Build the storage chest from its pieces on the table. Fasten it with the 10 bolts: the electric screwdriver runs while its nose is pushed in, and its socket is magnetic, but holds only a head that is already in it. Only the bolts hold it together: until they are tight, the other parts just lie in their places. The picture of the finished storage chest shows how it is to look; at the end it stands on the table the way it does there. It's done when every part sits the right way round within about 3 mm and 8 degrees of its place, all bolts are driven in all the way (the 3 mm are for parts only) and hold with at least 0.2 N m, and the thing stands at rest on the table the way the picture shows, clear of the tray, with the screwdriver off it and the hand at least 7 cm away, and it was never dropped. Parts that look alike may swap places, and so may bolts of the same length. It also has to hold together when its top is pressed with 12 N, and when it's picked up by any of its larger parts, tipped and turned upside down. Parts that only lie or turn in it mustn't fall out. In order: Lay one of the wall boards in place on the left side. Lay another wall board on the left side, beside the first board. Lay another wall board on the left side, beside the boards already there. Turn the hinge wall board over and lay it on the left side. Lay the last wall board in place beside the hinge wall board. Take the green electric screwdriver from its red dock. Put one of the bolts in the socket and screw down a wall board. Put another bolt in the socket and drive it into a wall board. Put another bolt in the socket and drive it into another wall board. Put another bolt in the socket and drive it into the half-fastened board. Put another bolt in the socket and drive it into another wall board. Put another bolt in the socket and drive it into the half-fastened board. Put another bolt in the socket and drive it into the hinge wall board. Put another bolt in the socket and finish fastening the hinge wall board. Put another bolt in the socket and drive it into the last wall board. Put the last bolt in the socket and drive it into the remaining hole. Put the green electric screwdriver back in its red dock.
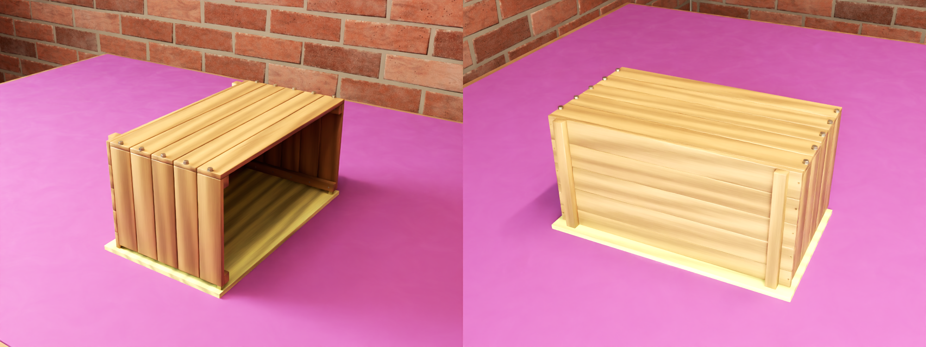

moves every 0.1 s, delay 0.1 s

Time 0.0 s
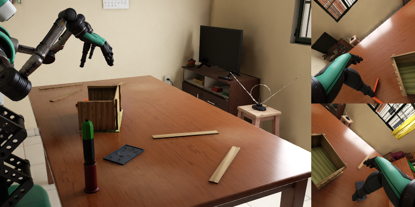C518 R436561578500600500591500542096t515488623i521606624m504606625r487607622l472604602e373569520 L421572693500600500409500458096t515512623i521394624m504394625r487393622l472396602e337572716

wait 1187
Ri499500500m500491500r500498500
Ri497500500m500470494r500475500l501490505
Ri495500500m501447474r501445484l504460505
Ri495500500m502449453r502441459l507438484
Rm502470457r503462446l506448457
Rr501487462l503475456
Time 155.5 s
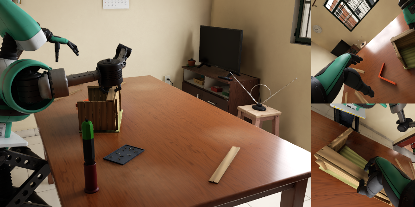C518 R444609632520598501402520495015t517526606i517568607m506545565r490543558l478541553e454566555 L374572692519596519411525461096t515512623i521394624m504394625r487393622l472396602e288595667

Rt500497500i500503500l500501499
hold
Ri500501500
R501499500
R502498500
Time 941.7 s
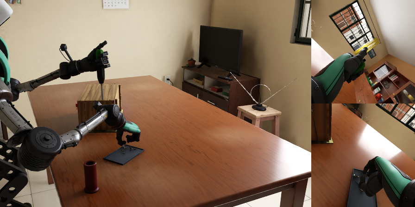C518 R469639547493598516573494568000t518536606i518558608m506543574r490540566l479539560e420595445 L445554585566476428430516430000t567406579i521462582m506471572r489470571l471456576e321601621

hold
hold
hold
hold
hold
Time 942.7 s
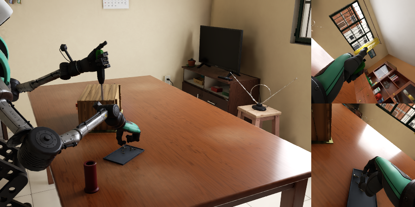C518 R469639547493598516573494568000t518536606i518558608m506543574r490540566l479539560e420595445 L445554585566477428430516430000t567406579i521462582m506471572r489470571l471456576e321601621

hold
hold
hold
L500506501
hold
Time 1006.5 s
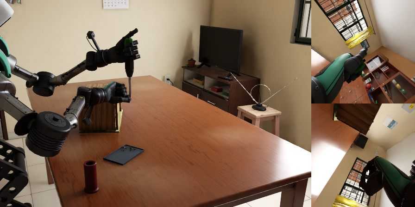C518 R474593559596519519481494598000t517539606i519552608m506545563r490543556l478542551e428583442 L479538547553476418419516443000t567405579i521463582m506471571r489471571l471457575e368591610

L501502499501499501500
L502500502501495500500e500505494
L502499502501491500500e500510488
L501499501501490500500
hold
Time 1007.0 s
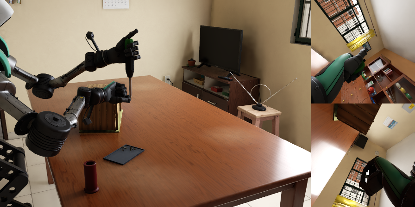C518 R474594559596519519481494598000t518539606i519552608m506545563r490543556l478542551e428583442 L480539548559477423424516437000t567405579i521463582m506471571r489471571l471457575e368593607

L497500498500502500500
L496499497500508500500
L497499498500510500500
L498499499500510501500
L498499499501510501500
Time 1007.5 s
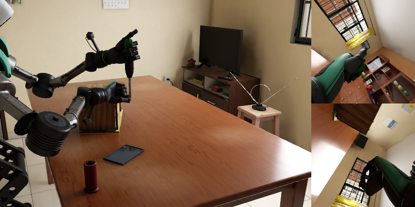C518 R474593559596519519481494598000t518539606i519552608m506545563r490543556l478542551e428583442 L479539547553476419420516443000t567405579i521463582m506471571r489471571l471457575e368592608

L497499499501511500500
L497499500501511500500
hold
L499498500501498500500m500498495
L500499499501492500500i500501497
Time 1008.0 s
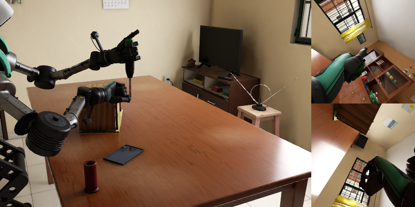C518 R474593559596519519481494598000t517539606i519552608m506545563r490543556l478542551e428583442 L478539547541476412412515455000t567405579i521463582m506471571r489471571l471457575e368585616

L500499499501490500500e500516486
L501499500501492500500
hold
L501498500
L500496500r500499496
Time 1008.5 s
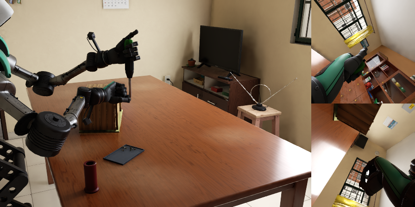C518 R474594559596519519481494598000t517539606i519552608m506545563r490543556l478542551e428583442 L478539547551477417418516445000t567405579i521463582m506472571r489471570l471457575e368591610

L499495500
L498496500501499500500
hold
hold
hold
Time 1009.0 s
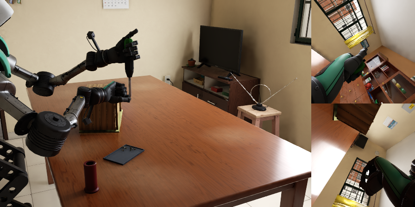C518 R474593559596519519481494598000t517539606i519552608m506545563r490543556l478542551e428583442 L478538547552476418419516444000t567405579i521463582m506472571r489471570l471457575e368591610

hold
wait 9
R500500500t500502499i500498498
Rt501500500i500499500
Rt500499500i500501500
Rt500498500i500502500
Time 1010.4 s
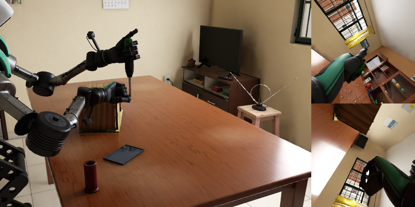C518 R474594559596519519481494598000t517539606i519553608m506545563r490543556l478542551e428583442 L478538547552476418419516444000t567405579i521463582m506472571r489471570l471457575e368591610

Rt500497500i500503500
Ri500503500
Rt500499500i499503500m500499504r500498503l500499503
Rm500498507r500497504
R497500499m500498508r500498507l501498506 L500495499
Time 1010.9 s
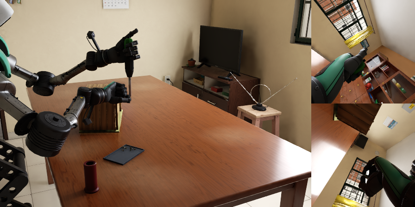C518 R474594559596519519481494598000t517537606i519557608m506544565r490542558l478541552e428583442 L478538547552477418419516444000t567405579i521463582m506472571r489471570l471457575e368591610

R492501498m500500507l500499503 L500489499e504490505
R486500500500500502500m500501504r500499503l500500503 L497485506500498500500m500498495
R482499504500501505500m500500502r500500502l500500502 L493486518500495500500e494493512
R482497509500502509500m500501502r500500502 L490491532501492501500
R485494515500502512500r500500502 L487497542501489500500
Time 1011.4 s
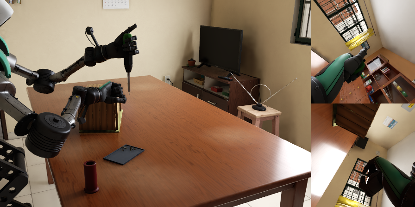C518 R469594560595524519483493598000t517537606i518557608m506543573r490540564l478540558e428583442 L477533552555476420421516440000t567405579i521463582m506472571r489471570l471457575e368588613

R488492518499502515500r500500502l500500501 L486502548501487500500e475510513
R489491517499503516500 L486503548501487500500e475509513
R490491516499503515500l500499501 L486501548500487500500e475506513
R490492518499502515500 L486502548500487500500
R490491519500502515500 L487502548500487500500e476504510
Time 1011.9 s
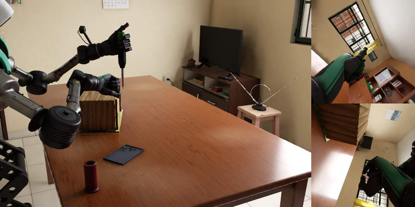C518 R463591568587548514489491599000t517537606i518557608m507544574r490540566l478539559e432583453 L471534577572477435437516424000t567405579i521463582m506472571r489471570l471457575e356592620

R490492518500503516500 L488502548501487500500
R490493518499503516500e507492527 L488501548501487500500
R491492519499502515500 L487502548500487500500
R491492519500502515500 L486502548500487500500e480502506
R490492519500503516500 L485503549500487500500
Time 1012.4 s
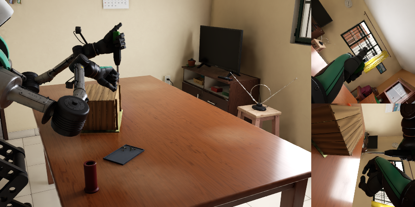C518 R457589578571570510496490599000t517537606i518557608m507544574r490540566l478539559e436579467 L465536603585476453456516412000t567405579i521463582m506472571r489471570l471457575e344594623

R490492519499503516500 L485502548501487500500e485507499
R491493519499502515500 L486502546500487501500
R492492518500502515500 L488502545500486501500
R492492518500503515500 L489503547500486500500e492503498
R492492517500503515500 L489505548500487500500
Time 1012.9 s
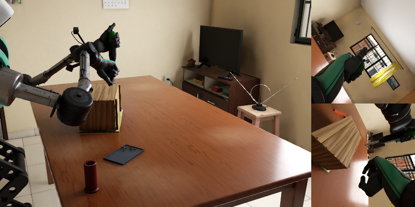C518 R452586588549587506504491600000t517537606i518557608m507544574r490540566l478539559e436577482 L458538629594477474478516404000t567405579i521463582m506472571r489471570l471457575e336597623

R492493518500502515500 L487504548500487500500e493502500
R492493518499502515500 L487504547500487501500
R492493518499502515500 L488502547500486501500e498500501
R492493517500503515500 L488501547500486500500
R493493516500503515500 L487501545500487500500e502500499
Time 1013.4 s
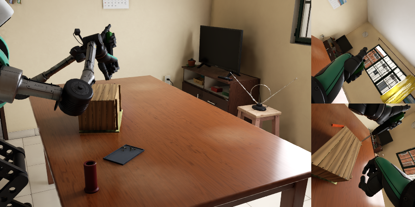C518 R447583597523597503510495599000t517537606i518557608m506544574r490540566l478539559e434573494 L452540655597477497500516401000t567405579i521463582m506472571r489471570l471457575e333598623

R493493516500503515500 L489506539500488501500
R492495517500502515500 L490512531500490501500e506511487
R493496516500502514500 L493518520500494500500
R494496512500502511500e496490513 L496518509500497500500
R496497507500502507500 L499512502
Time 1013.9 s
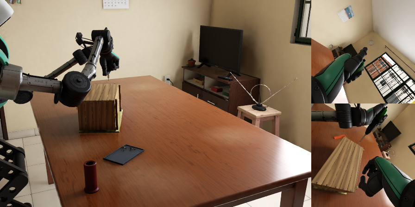C518 R442581606497600502515499599000t517537606i518557608m506544574r490540566l478539559e430569505 L447546672596476512516516403000t567405579i521463582m506472571r489471570l471457575e335602618

hold
R499499500
hold
L500499499499500501500
hold
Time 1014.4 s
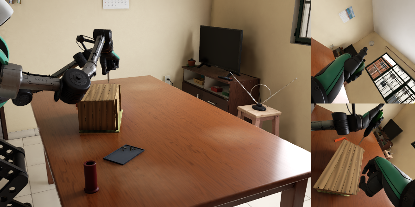C518 R441580607493600502517500599000t517537606i518557608m507544574r490540566l478539559e429567507 L447549673596476513517516403000t567405579i521463582m506472571r489471570l471457575e335604616

R500499499 L499498499
hold
hold
hold
hold
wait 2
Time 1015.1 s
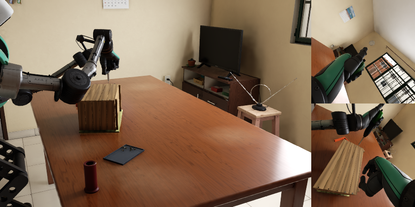C518 R441580607493600502517499599000t517537606i518557608m506544574r490540566l478539559e429567507 L447549672596477513517516403000t567405579i521463582m506472571r489471570l471457575e335604616

hold
hold
hold
hold
hold
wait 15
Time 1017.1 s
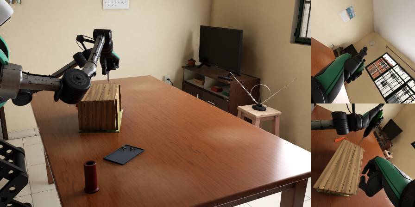C518 R441580607493600502517499599000t517537606i518557608m506544574r490540566l478539559e429567507 L447549672596477513517516403000t567405579i521463582m506472571r489471570l471457575e335604616

hold
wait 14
L500499499
L502500499
L502501500
hold
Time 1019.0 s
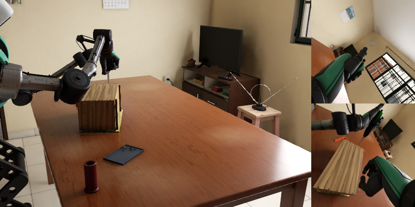C518 R441580607493600502517499599000t517537606i518557608m506544574r490540566l478539559e429567507 L447549672596477513517515403000t567405579i521463582m506472571r489471570l471457575e335604616

hold
L500498499
hold
hold
hold
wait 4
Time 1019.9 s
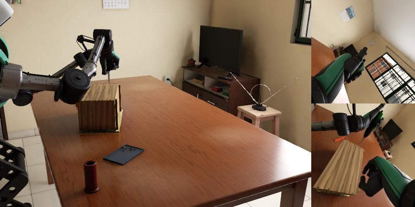C518 R441580607493600502517499599000t517537606i518557608m506544574r490540566l478539559e429567507 L447549673596477513517516403000t567405579i521463582m506472571r489471570l471457575e336604616

hold
hold
hold
hold
hold
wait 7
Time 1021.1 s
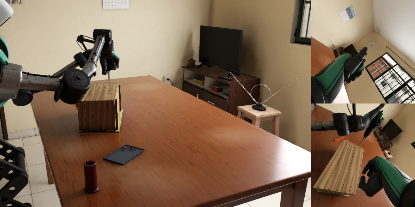C518 R441580607493600502517499599000t517537606i518557608m507544574r490540566l478539559e429567507 L447549673596477513517516403000t567405579i521463582m506472571r489471570l471457575e336604616

hold
hold
hold
hold
hold
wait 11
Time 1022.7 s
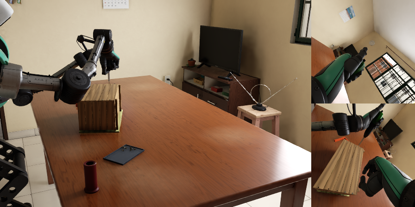C518 R441580607493600502517499599000t517537606i518557608m506544574r490540566l478539559e429567507 L447549673596477513517516403000t567405579i521463582m506472571r489471570l471457575e336604616

hold
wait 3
L499501499
L497504499
L498504499
L500500500
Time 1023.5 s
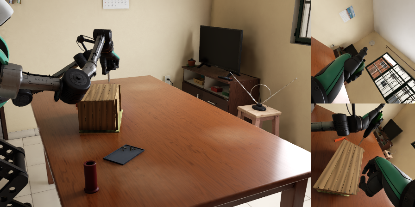C518 R441580607493600502517499599000t517537606i518557608m506544574r490540566l478539559e429567507 L447550672596477513517516403000t567405579i521463582m506472571r489471570l471457575e335605615

L501499500i500501497
L501501499
L500503499e502505494
L498502499
L497501499
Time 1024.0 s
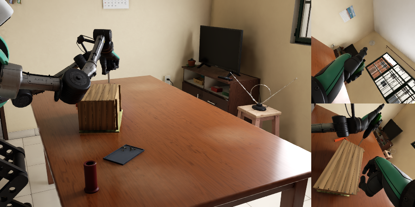C518 R441580607493600502517499599000t517537606i518557608m506544574r490540566l478539559e429567507 L447552673596477513517516403000t567405579i521463581m506472571r489471570l471457575e336606613

L497499499
L497499500
L497499500
L497500500
hold
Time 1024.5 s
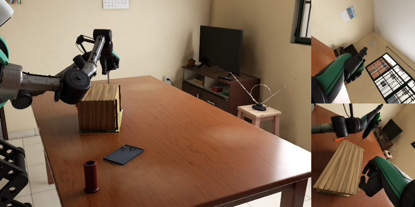C518 R441580607493600502517499599000t517537606i518557608m506544574r490540566l478539559e429567507 L446552673596476513517515403000t567405579i521463581m506472571r489471570l471457575e336607612

L500500500
L503500500
L504500500
hold
L501500500
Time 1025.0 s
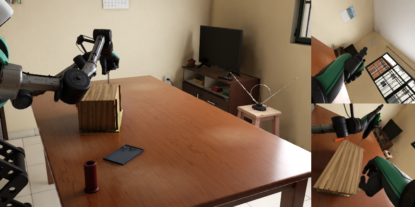C518 R441580607493600502517499599000t517537606i518557608m506544574r490540566l478539559e429567507 L447552673596476513517515403000t567405579i521463581m506472571r489471570l471457575e337607612

hold
hold
hold
hold
hold
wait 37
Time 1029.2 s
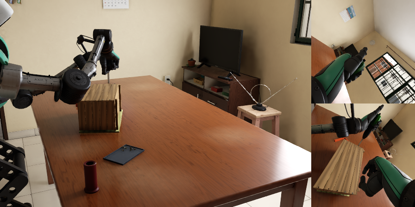C518 R441580607493600502517499599000t517537606i518557608m506544574r490540566l478539559e429567507 L447552673596477513517515403000t567405579i521463581m506472571r489471570l471457575e337607613

hold
hold
hold
hold
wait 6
R501501497
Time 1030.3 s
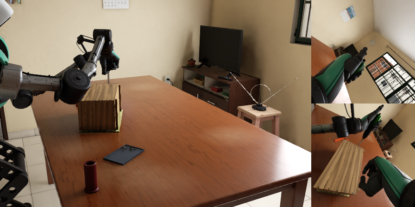C518 R441580607493600502517499599000t517537606i518557608m507544574r490540566l478539559e429567507 L447552673596477513517515403000t567405579i521463581m506472571r489471570l471457575e337607613

R503506491500503500500 L499501500
R507513483500506501500 L499503499
R511520473501509501500 L500505499
R514525466501511502500 L501506500
R514529462501513502500e506525459 L500506500
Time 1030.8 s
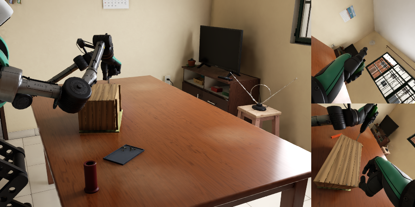C518 R445586599493600504526498596000t517537606i518557608m506544574r490540566l478539559e431573500 L447553672596477513517516403000t567405579i521463581m506472571r489471570l471457575e337607612

R514531462500513502500
R516533462500513502500 L500505501
R518532463500514502500
R518532462500514502500
R517532461500514501500 L500505501
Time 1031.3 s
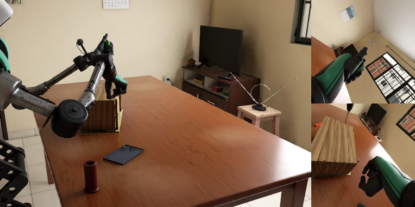C518 R453602579490599507549498587000t517537606i518557608m506544574r490540566l478539559e432586479 L447554672597477513517516403000t567405579i521463581m506472571r489471570l471457575e337607612

R515533460501513501500
R514533459501513502500
R515532460500513502500 L500505501
R516531461500514502500
R516531460500514501500 L500505501
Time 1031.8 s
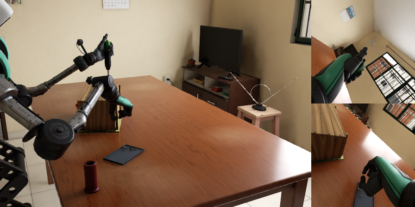C518 R461619558490599511569499573000t517537606i518557608m507544574r490540566l478539559e426594458 L447554672597477513517516403000t567405579i521463581m506472571r489471570l471457575e337607612

R515531461500513501500
R514531466500512501500
R512528473500509501500
R507524485500505501500e493500488
R503517494
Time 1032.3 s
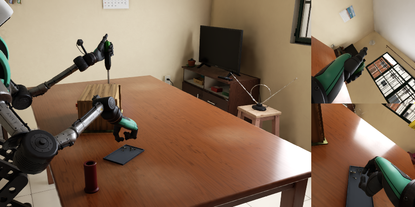C518 R468634540491599514582500557000t517537606i518557608m506544574r490540566l478539559e418596443 L447554672597477513517516403000t567405579i521463581m506472571r489471570l471457575e337608611

R501509499
hold
L499504500
hold
hold
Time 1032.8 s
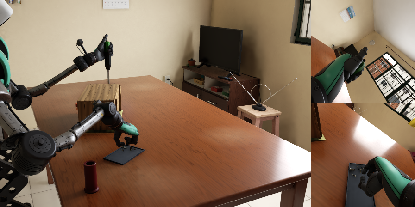C518 R468638540490599514582500557000t517537606i518557608m507544574r490540566l478539559e417596441 L447554672597477513517516403000t567405579i521463581m506472571r489471570l471456575e337608611

L500505501
hold
hold
L500505501
L500506501
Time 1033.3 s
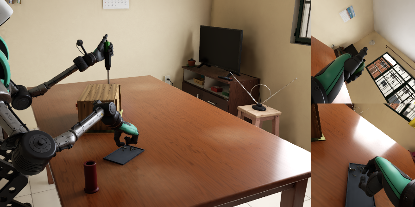C518 R468638540490599514582500557000t517537606i518557608m507544574r490540566l478539559e417596441 L447554672596477513517516403000t567405579i521463581m506472571r489471570l471456575e337608611

hold
hold
hold
hold
hold
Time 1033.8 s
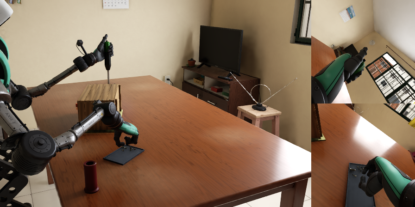C518 R468638540490599514582500557000t517537606i518557608m506544574r490540566l478539559e417596441 L447554672596477513517516403000t567405579i521463581m506472571r489471570l471456575e337608611

hold
hold
L501505501
hold
hold
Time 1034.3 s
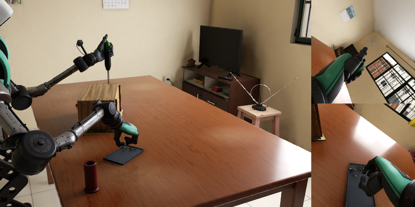C518 R468638540490599514582500557000t517537606i518557608m507544574r490540566l478539559e417596441 L447555672596477513517516403000t567405579i521463581m506472571r489471570l471456575e337608611

L500505501
hold
L500505501
hold
hold
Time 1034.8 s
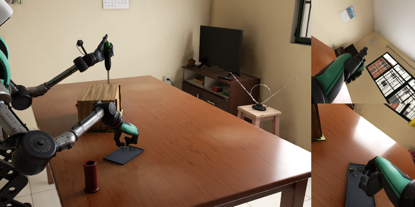C518 R468638540490599514582500557000t517537606i518557608m507544574r490540566l478539559e417596441 L447555672597477513517516403000t567406579i521463582m506472571r489471571l471456576e337608611

hold
hold
hold
hold
hold
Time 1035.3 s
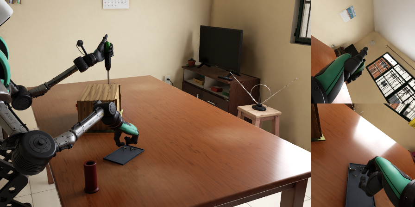C518 R468638540490599514582500557000t517537606i518557608m506544574r490540566l478539559e417596441 L447555672596477513517516403000t568406579i521463582m506472572r489471571l471456576e337608610

hold
hold
hold
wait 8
L500503501
L500501502
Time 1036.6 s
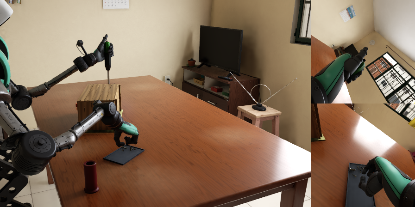C518 R468638540490599514582500557000t517537606i518557608m506544574r490540566l478539559e417596441 L447555672597477513517516403000t568406579i521463582m506472572r489471571l471456576e337608611

L500499502
L499499501
L499499500
hold
hold
